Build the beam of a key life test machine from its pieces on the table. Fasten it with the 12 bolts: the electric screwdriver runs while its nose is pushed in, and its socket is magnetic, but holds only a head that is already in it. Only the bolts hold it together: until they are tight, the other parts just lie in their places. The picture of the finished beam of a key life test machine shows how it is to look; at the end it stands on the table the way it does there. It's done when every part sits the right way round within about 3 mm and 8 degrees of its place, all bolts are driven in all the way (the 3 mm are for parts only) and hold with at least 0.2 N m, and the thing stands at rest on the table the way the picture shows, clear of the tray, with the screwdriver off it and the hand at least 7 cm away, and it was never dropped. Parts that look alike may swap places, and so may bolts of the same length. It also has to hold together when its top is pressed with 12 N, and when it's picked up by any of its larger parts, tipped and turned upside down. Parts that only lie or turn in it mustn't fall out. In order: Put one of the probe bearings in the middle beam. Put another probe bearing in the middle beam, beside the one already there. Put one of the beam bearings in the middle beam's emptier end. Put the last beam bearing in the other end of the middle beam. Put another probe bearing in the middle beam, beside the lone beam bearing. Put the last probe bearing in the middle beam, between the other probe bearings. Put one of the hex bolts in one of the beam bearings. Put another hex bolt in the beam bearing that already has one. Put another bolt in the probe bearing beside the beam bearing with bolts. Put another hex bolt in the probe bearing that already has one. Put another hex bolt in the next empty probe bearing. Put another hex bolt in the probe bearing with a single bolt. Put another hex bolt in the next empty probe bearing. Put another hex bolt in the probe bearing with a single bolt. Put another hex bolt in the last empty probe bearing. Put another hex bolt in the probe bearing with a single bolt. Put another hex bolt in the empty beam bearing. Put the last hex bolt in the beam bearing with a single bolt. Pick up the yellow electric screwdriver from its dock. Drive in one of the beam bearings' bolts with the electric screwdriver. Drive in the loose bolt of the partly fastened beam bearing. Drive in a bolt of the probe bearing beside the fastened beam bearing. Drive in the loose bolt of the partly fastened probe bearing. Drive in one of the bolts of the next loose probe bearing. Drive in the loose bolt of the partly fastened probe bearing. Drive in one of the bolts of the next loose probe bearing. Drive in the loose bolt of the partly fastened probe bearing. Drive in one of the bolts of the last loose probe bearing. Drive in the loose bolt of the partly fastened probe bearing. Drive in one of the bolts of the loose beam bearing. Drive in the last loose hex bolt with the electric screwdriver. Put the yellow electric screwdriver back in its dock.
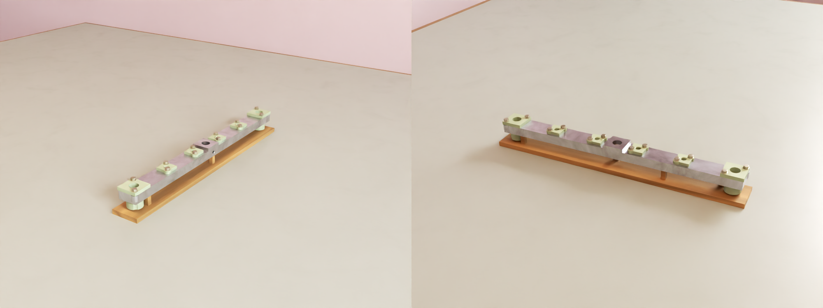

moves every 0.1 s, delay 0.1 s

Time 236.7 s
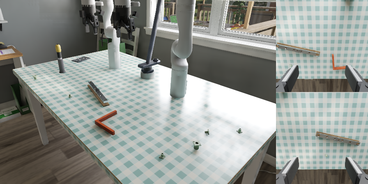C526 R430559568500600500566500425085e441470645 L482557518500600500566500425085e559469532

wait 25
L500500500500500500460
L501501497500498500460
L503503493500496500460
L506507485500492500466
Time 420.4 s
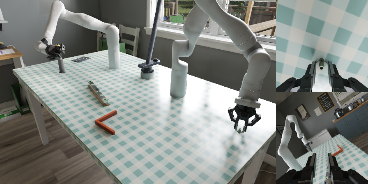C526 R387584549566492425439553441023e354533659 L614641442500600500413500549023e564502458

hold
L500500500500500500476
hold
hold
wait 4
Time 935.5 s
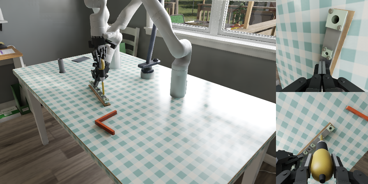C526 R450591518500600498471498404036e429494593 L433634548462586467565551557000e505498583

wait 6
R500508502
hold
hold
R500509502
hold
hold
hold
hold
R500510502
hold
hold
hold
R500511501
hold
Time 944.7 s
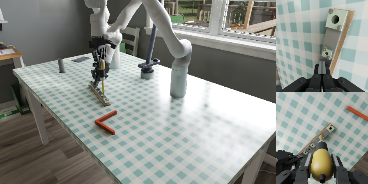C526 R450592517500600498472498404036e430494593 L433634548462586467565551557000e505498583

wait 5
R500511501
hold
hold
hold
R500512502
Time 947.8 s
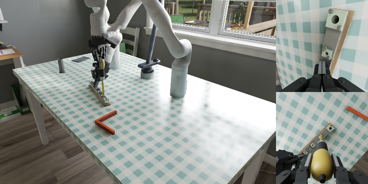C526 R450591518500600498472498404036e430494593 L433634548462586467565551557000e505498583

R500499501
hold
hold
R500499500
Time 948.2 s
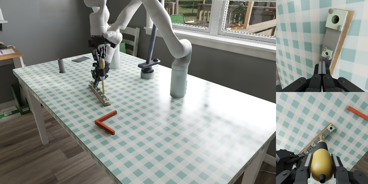C526 R450590518500600499472499404036e430494593 L433634548462586467565551557000e505498583

R499500500
R499501500
R499502500
R500504500
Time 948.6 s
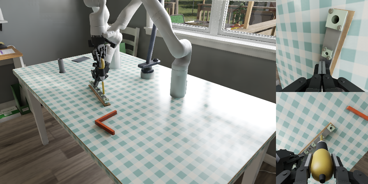C526 R450590518500600499471499404036e429494593 L433634548462586467565551557000e505498583

R500506500
R500507501
R499506501
R499507501
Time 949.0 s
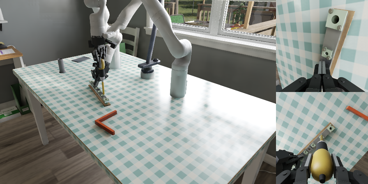C526 R450591518500600498472499404036e429494593 L433634548462586467565551557000e505498583

hold
R500507502
hold
R500507501
hold
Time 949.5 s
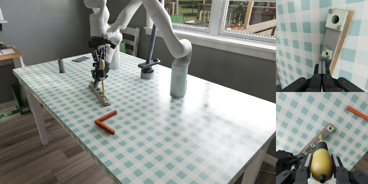C526 R450592517500600498471498404036e429494593 L433634548462586467565551557000e505498583

R500507502
hold
hold
hold
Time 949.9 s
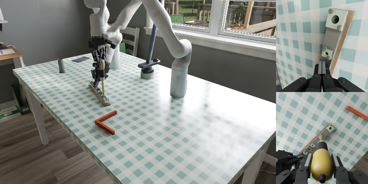C526 R450592518500600498471498404036e429494593 L433634548462586467565551557000e505498583

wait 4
R501508502
hold
hold
R500509502
hold
hold
R500510502
hold
hold
hold
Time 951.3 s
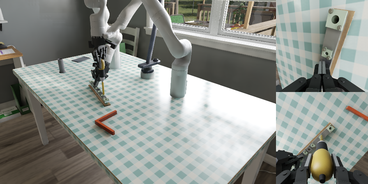C526 R450592518500600498471498404036e429494593 L433634548462586467565551557000e505498583

hold
hold
R501511502
hold
hold
hold
R500512502
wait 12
R500512502
R500511502
R500510501
R500507501
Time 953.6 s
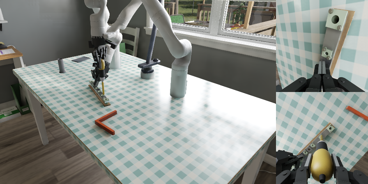C526 R450592517500600498471498404036e430494593 L433634548462586467565551557000e505498583

R500505502
R500502502
R500499502
R500499501
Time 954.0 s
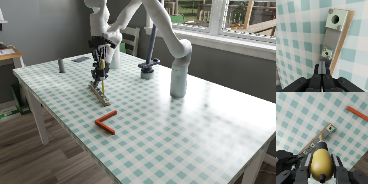C526 R450591517500600498471498404036e429494593 L433634548462586467565551557000e505498583

R500499501
R500499501
R500499500
hold
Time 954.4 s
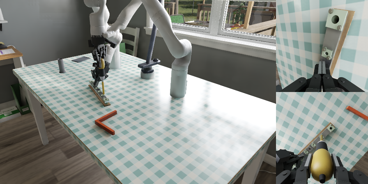C526 R450590518500600499471499404036e429494593 L433634548462586467565551557000e505498583

R500500498
R501501499
R501502499
R501504500
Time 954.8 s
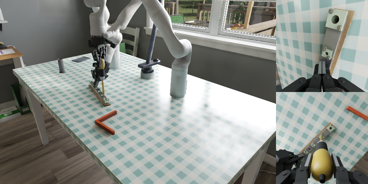C526 R450591517500600499471499404036e430495592 L433634548462586467565551557000e505498583

R500505501
R500506501
R500506501
R500507501
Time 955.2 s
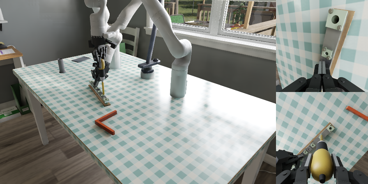C526 R450591517500600499471499404036e430495592 L433634548462586467565551557000e505498583

R500507501
hold
R500506501
R500507502
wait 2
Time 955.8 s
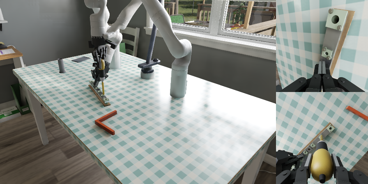C526 R450592517500600498472498404036e430494593 L433634548462586467565551557000e505498583

hold
hold
hold
hold
hold
hold
R500507502
hold
R500508502
hold
R500509502
hold
hold
hold
R500510502
hold
hold
hold
R500511502
hold
hold
hold
hold
hold
hold
hold
R500512502
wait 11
R500511502
R500509502
R500506502
R500504502
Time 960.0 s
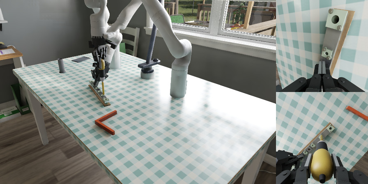C526 R450592517500600498472498404036e430494593 L433634548462586467565551557000e505498583

R500501502
R500499501
R500499501
R500499501
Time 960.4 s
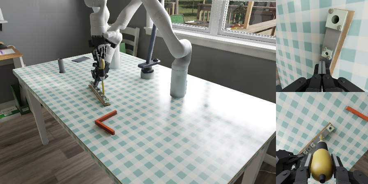C526 R450591518500600498472498404036e430494593 L433634548462586467565551557000e505498583

R500499501
hold
hold
R501500500
R501501500
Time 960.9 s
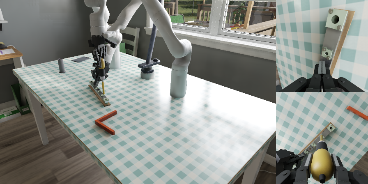C526 R450590518500600499471499404036e430494593 L433634548462586467565551557000e505498583

R501503500
R500504500
R500506500
R500506501
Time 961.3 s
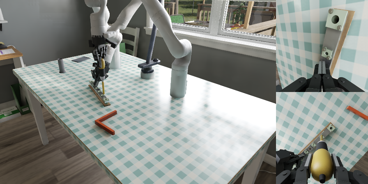C526 R451591518499600499472499404036e430494593 L433634548462586467565551557000e505498583

R500507501
hold
R500507501
R500507501
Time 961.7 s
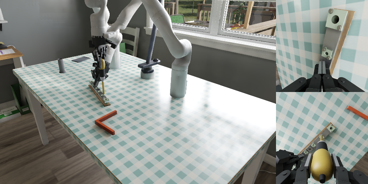C526 R450591518500600499472499404036e430494593 L433634548462586467565551557000e505498583

R499507500
hold
hold
hold
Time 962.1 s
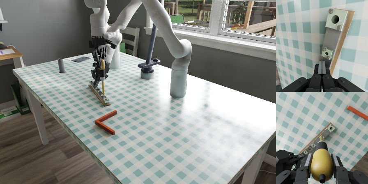C526 R450592518500600498472498404036e430494593 L433634548462586467565551557000e505498583

R500507502
hold
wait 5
R500508501
hold
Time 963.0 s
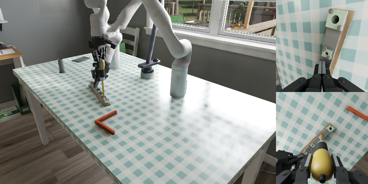C526 R450592517500600498471498404036e430494593 L433634548462586467565551557000e505498583

hold
R500509502
hold
hold
R500510502
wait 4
R500511502
hold
hold
hold
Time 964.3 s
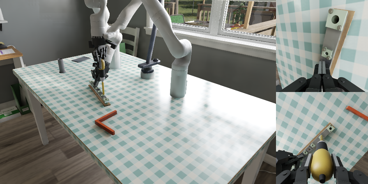C526 R450592517500600498472498404036e430494593 L433634548462586467565551557000e505498583

hold
hold
hold
R499512502
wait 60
R500511502
R500510502
R500508502
R500507502
R500506502
R500505502
hold
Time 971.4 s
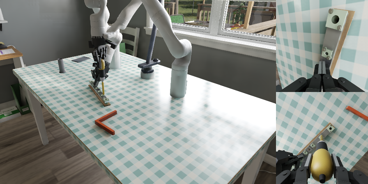C526 R450591518500600498472498404036e430494593 L433634548462586467565551557000e505498583

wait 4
R500506503
hold
hold
R501506502
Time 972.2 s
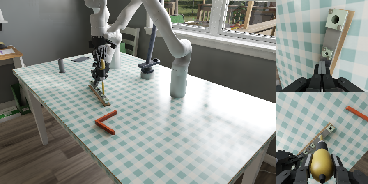C526 R450591518500600498472498404036e430494594 L433634548462586467565551557000e505498583

hold
R501506503
hold
hold
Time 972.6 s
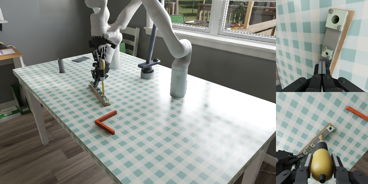C526 R450591518499600497472497404036e430493594 L433634548462586467565551557000e505498583

hold
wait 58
R500506502
R500506501503500499500
R500506499504500499500
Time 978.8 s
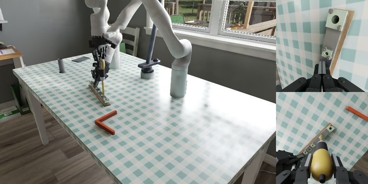C526 R450591518500600498471498404036e430494593 L433634548462586467565551557000e505498583

R501507499504500499500
R501507499504500499500
R500507498504500499500
R499506497504500499500
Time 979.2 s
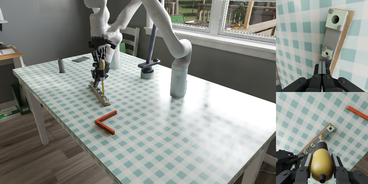C526 R450591516500600501471501404036e430497590 L433634548462586467565551557000e505498583

R499506497504500499500
R499505497504500499500
R500505497503500499500
R500506498503500499500
